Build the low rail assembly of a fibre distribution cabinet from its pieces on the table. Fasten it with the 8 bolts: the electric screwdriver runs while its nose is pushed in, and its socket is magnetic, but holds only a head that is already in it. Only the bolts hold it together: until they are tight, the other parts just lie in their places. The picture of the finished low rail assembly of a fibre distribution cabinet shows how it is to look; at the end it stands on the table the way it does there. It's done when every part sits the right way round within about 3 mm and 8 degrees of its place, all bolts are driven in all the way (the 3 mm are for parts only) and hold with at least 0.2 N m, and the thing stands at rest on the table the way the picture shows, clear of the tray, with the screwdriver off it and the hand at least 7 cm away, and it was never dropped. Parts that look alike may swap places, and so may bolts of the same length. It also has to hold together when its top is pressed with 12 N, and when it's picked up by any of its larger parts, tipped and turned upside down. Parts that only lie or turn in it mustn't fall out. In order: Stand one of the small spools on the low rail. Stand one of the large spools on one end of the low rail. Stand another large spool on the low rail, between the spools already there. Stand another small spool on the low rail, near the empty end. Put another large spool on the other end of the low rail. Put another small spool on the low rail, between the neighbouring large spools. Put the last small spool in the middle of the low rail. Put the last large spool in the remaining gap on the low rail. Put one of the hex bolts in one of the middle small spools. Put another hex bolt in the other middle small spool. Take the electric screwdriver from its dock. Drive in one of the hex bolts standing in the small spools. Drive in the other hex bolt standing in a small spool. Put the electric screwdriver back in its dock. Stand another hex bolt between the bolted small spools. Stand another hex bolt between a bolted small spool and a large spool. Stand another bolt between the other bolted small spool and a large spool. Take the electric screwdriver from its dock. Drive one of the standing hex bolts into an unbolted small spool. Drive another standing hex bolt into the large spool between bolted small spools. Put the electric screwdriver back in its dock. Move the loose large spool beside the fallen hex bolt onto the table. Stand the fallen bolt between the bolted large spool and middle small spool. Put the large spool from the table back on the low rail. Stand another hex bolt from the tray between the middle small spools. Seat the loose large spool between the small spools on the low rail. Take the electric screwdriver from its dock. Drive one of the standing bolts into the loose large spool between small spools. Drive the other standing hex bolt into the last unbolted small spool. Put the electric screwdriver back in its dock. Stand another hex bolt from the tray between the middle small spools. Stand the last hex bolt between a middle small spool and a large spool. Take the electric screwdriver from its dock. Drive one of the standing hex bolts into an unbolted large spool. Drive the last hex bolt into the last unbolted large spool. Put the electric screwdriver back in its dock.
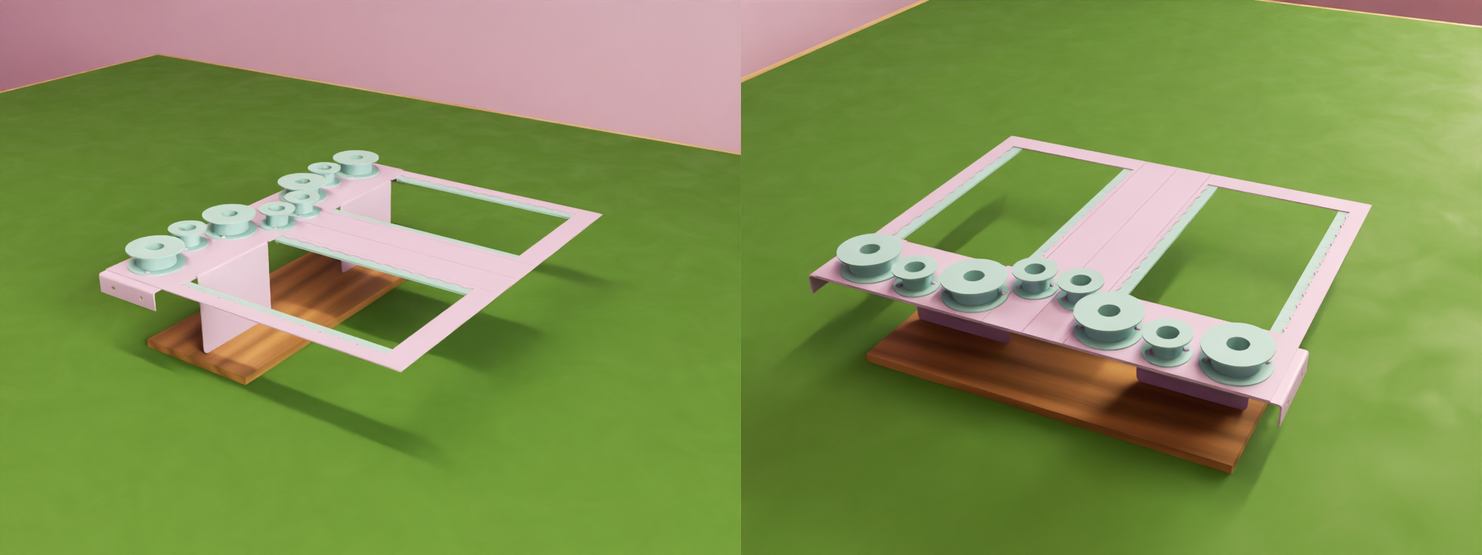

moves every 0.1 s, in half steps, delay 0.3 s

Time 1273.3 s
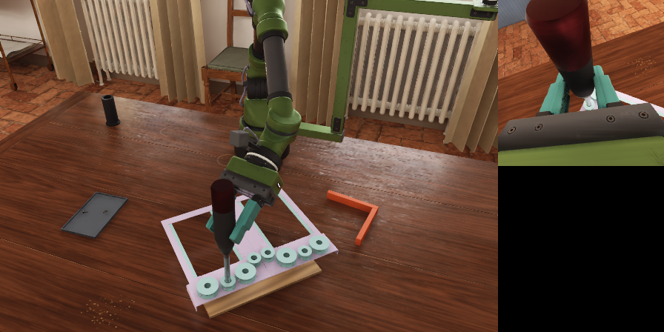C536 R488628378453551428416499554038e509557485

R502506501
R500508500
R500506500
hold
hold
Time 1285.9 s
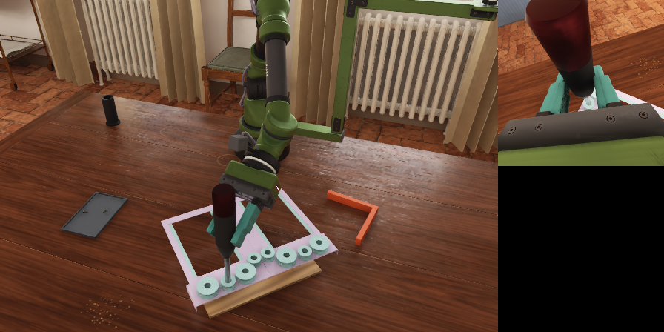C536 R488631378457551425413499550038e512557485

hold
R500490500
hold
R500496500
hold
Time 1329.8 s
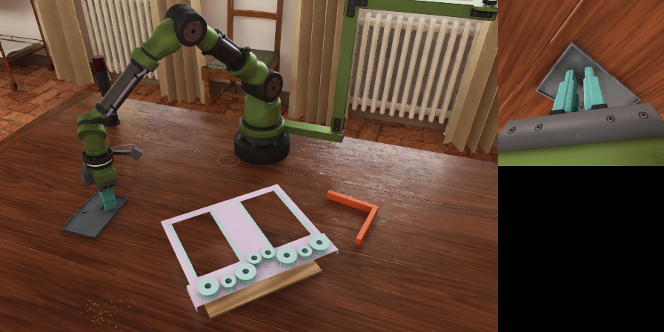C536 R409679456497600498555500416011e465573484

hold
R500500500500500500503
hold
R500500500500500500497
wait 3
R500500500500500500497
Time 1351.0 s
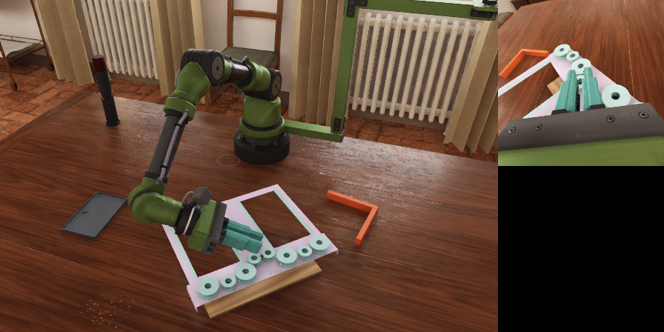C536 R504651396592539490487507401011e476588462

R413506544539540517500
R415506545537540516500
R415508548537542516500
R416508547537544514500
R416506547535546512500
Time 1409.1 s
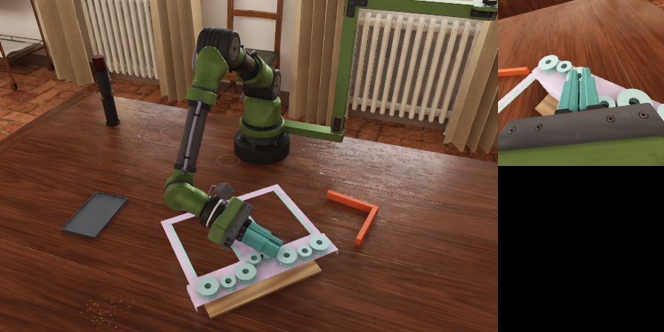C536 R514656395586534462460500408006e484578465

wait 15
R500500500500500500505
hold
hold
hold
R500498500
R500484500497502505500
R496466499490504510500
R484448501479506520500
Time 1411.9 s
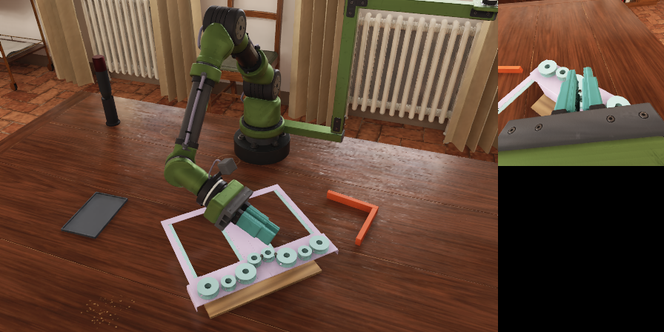C536 R510645396578540453457480412011e489568474

R439428528476506552540
R432436538479504554540
R425448545483504556540
R420460549489502558540
R417476557494500557535
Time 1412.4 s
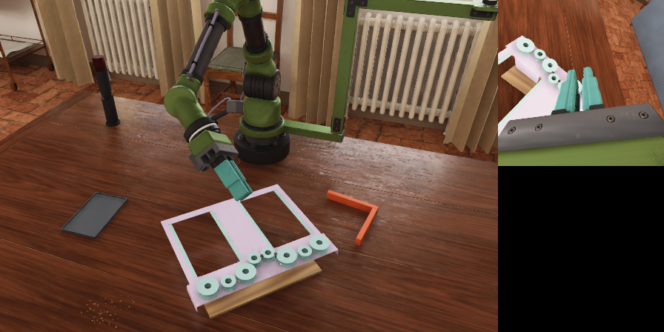C536 R496624402551554433470439427011e498552498

R412490563499500558500
R410498566503498558500
R410500569508496559500
R411502572512496557500
R414504571517496556500
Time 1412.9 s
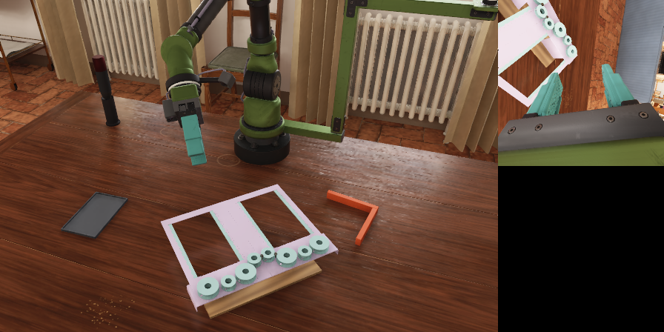C536 R473615417516566427509425434062e505548518

R417508574522496552500
R417506577526494550500
R420504580533494547500
R423502583535494544500
R426500585537492541500
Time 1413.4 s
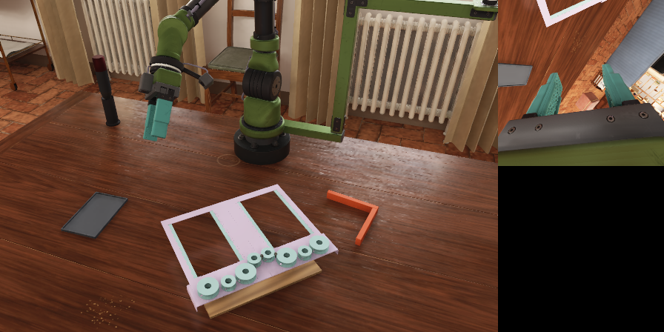C536 R451615434484574434545446429062e509548528

R426498585543492537500
R428498586548492533500
R431500588550492530500
R434500591552492524500
R438500593552492519500
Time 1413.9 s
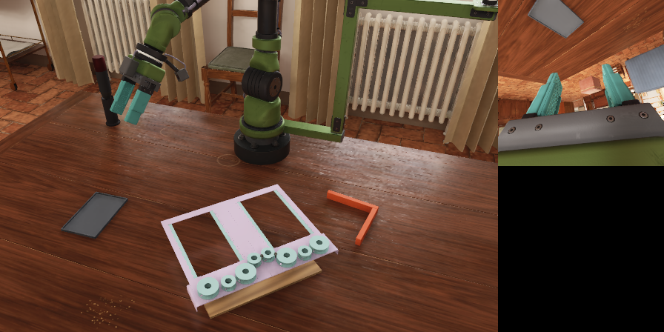C536 R427615459453578459565499424062e512548530

R441502595554492513500
R443502599555492509500
R446504602555492504500
R451500602558492501500
R455500603558494494500
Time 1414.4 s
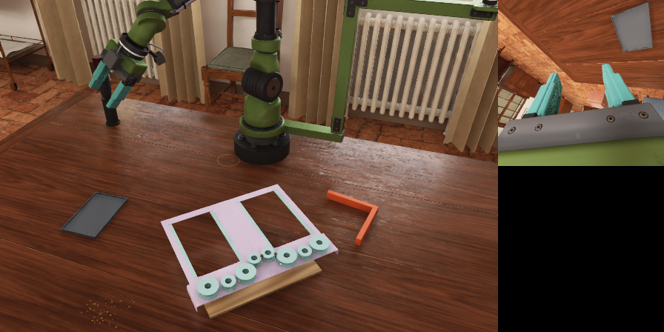C536 R409615485438578493567547443062e510548526

R455502603557496488500
R459512601555496484500
R465526595554496479500
R470544589553496473500
R473560584551496469500
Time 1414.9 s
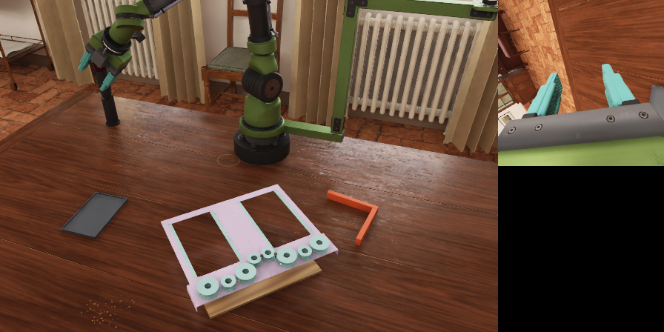C536 R397615510438574526571567476062e501548519

R479572573547498467500
R484580565545500463500
R487580564541500458500
R490574566538502456500
R492556568531502458500
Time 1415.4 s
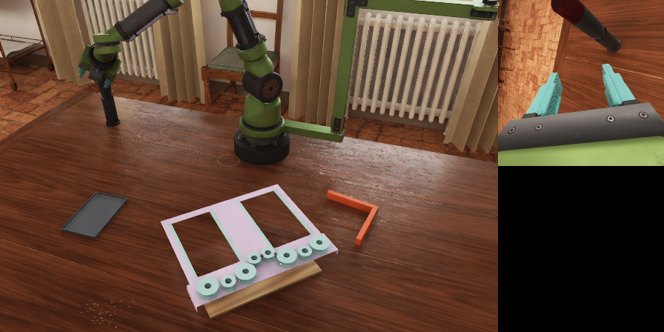C536 R388626536454566559586550511062e481554508

R491538569524504463500
R493520563514504476500
R493506551
R493498534
R495498521
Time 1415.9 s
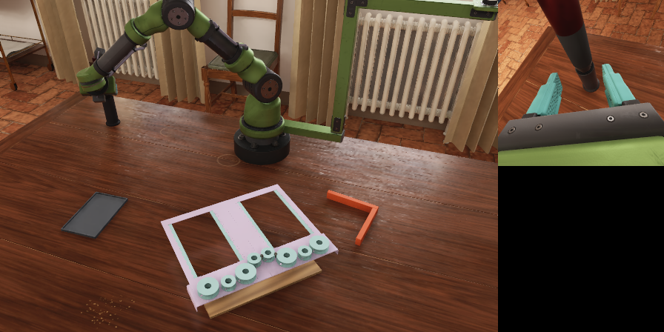C536 R384646556481553583598504520062e458570501

R498500510
hold
hold
hold
hold
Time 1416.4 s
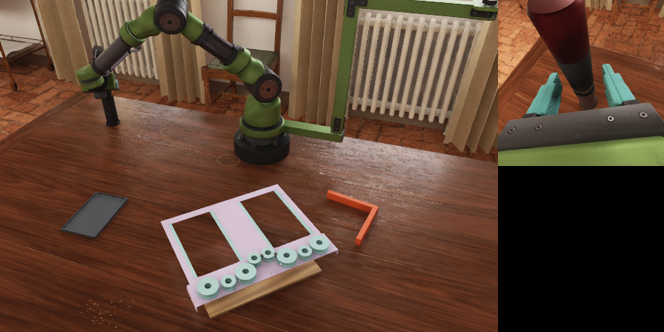C536 R383647565484552584598499520062e455572504

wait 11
R498500503
R495500507
R496500509
R497500508
R499500504
hold
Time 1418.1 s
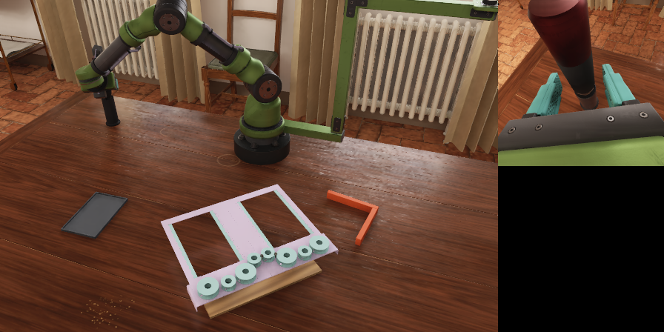C536 R382647566483552584598500520062e454572504

R500500500500500500460
R500500500500498500460
R500500500500500500460
R500500500500500500500
hold
R500500500500500500460
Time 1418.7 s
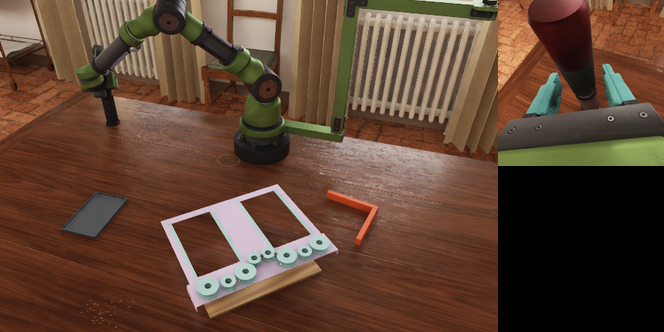C536 R382647567483552584598500520062e454572505

R498500499500500500490
R498500499500500500490
R498500499500500500490
hold
hold
hold
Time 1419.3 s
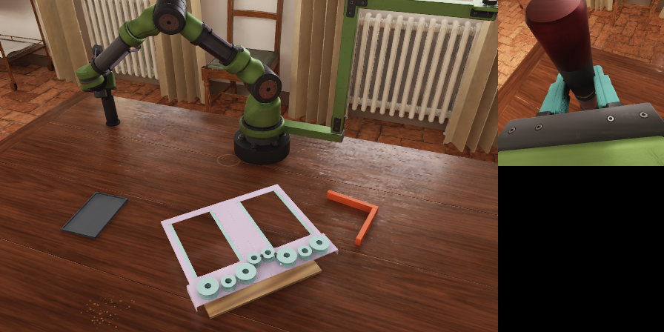C536 R382647567484552584598499520038e454573505

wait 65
R498498499
R497480500
R497458500
R502430501
R503412500
R500402500502498501500
R498400499502494501500
R499414487500486500500
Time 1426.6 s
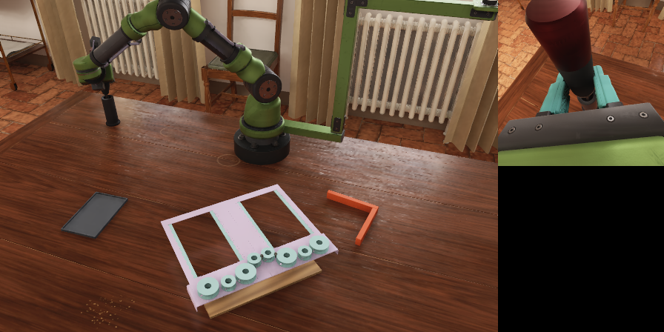C536 R382638567483552584598499520038e457569506

R501432471500480500500
R507456449502478501500
R514476431502476501500
R517488417500472500500
R519494403500470500500
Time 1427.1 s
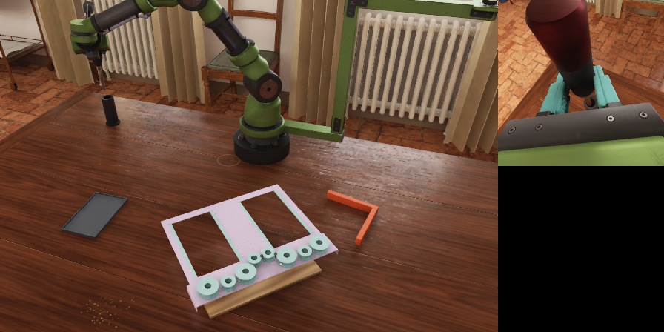C536 R382616565477552582596499528038e470560508

R522500396500470500500
R526504396500468500500
R529506399500468500500
R530506397500468500500
R534506399500468500500
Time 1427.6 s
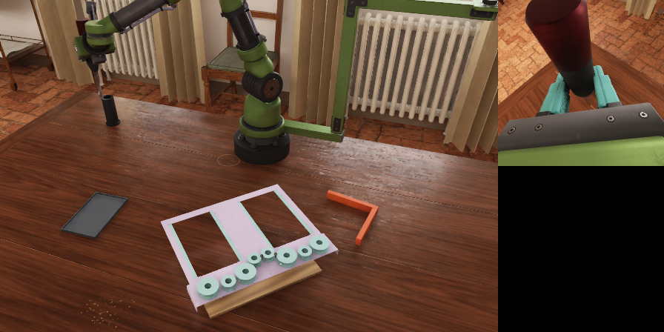C536 R386611543456552573586500552038e485553509

R537502401500468500500
R539500403500468500500
R541502402500470500500
R546502403500468500500
R550502401500468500500
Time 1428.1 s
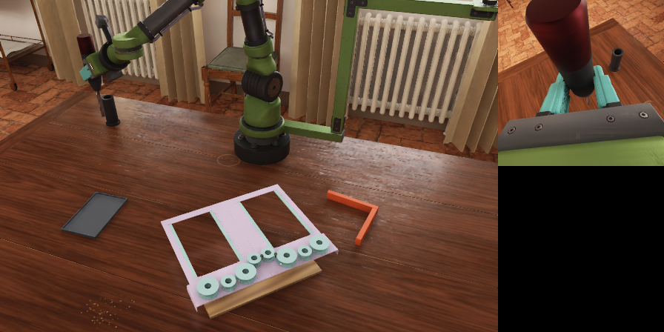C536 R396613511433551554563500578038e497549513

R551502402500468500500
R554500406500468500500
R555500407500468500500
R558502409500468500500
R561504409500468500500
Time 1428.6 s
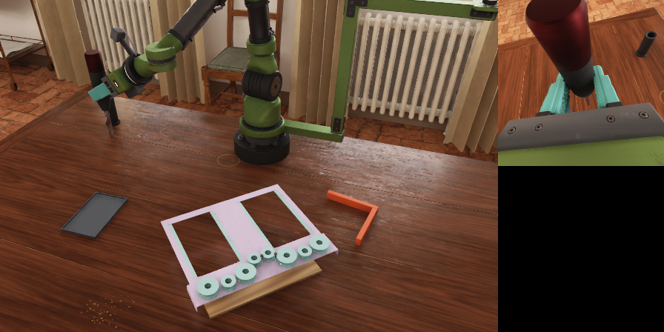C536 R410614484420551531537500593038e503548516

R564504408500468500500
R568504413500468500500
R569502419500468500500
R569502419499468502500
R572502418499466502500
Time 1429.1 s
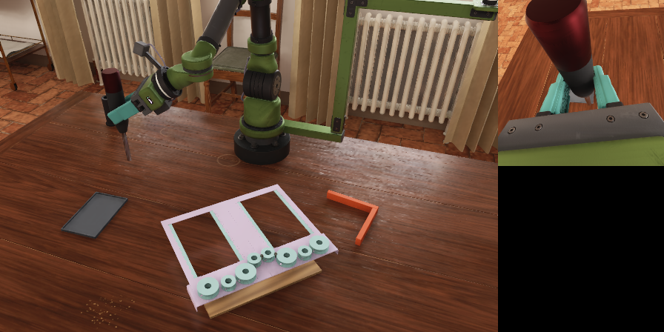C536 R426615458414552506506500600038e506548517

R578502420500466500500
R581502422500468500500
R583502426500468500500
R584502429500468500500
R584502432500468500500
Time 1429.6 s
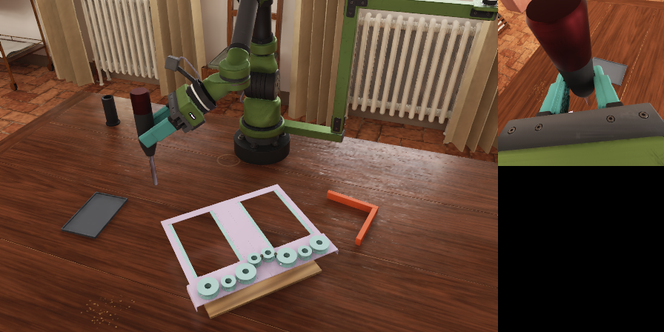C536 R444616438416551481478500598038e507548515

R586504433499468502500
R588504437499468502500
R588504440500468500500
R590504441500466500500
R593502443498466499500
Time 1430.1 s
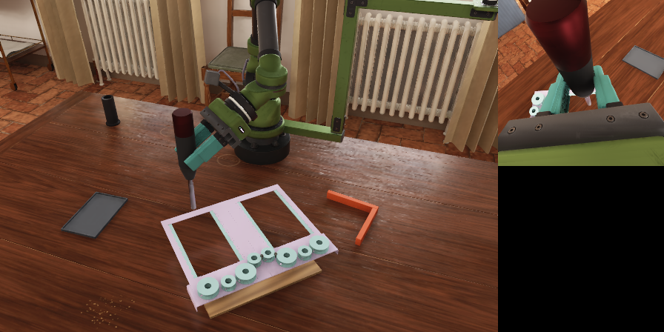C536 R470617416427551455447500585038e508549509

R597500448498468499500
R599500452499470502500
R585506462499474502500e499508473
R564516474500478500500
R537520485498486499500
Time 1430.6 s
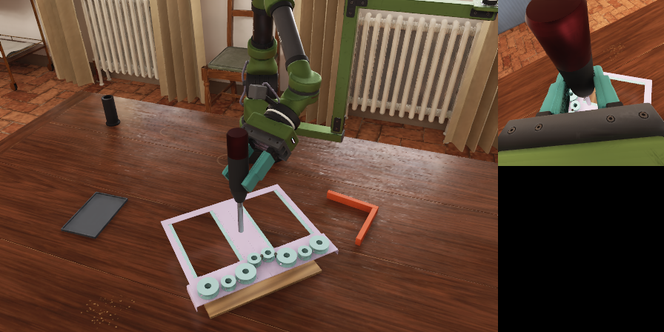C536 R494619401443551436425500566038e509550503

R519518494500490500500
R504514498
R500508500
R500504500
R500504500
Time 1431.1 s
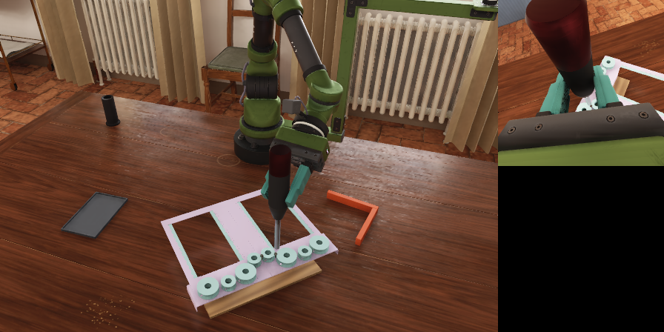C536 R512623394457551425413500549038e510552497

hold
hold
R500498503498500499500
hold
R500498500
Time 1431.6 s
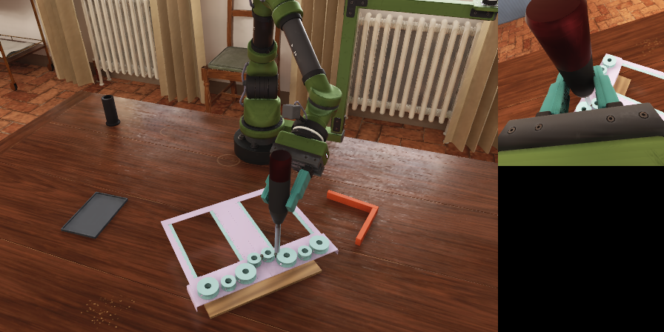C536 R512625393458551425413500549038e510553496

hold
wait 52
R499500502
R497502505
R494504505
R496504502
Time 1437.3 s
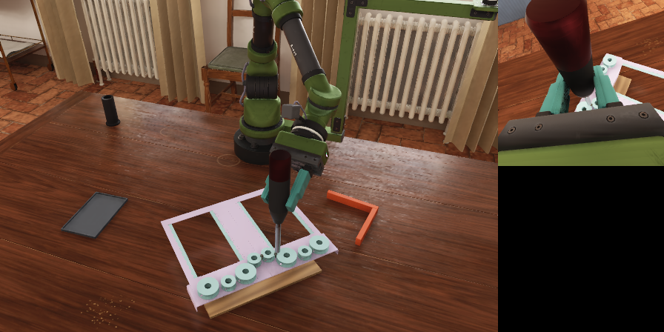C536 R512625394458551425413500549038e510552496

hold
hold
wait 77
R500502500
R500504500
R500504503
